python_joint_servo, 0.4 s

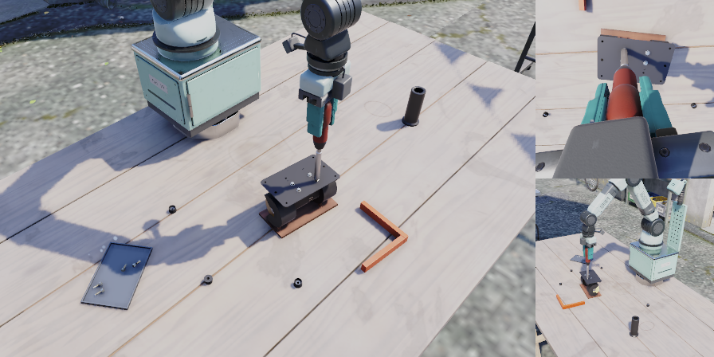R joints 4 26 2 110 -1 43 -10, 448 -51 260, 1 0 -100, 14 -99 0, 34. Camera 879 -612 814, -51 49 -71, 70 71 -1
arm.servo_j([0.070, 0.461, 0.029, 1.917, -0.017, 0.759, -0.170])
arm.gripper.move(0.034)

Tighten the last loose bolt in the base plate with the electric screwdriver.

arm.servo_j([0.071, 0.462, 0.031, 1.914, -0.014, 0.773, -0.172])
arm.gripper.move(0.000)
